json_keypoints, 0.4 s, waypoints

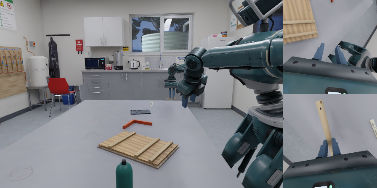R 387 -549 94, 0 18 -98, 91 -40 -8, 15. L 397 196 232, -2 -59 -81, -77 -51 39, 36. Base. Camera 538 922 404, 6 -98 -19, -100 -6 -1
{"right": {"points": [386.9, -571.4, 211.8, 371.0, -542.3, 95.2, 402.8, -556.2, 92.6]}, "left": {"points": [398.6, 266.3, 329.4, 375.0, 181.5, 243.2, 418.1, 209.8, 221.6]}, "base": [0.0, 0.0, 0.000]}

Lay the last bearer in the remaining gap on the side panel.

{"right": {"points": [383.5, -507.1, 213.9, 375.2, -451.3, 107.6, 391.4, -461.8, 102.7]}, "left": {"points": [401.1, 267.4, 279.0, 384.5, 155.6, 229.9, 414.5, 182.1, 191.0]}, "base": [0.1, 0.2, 0.000]}
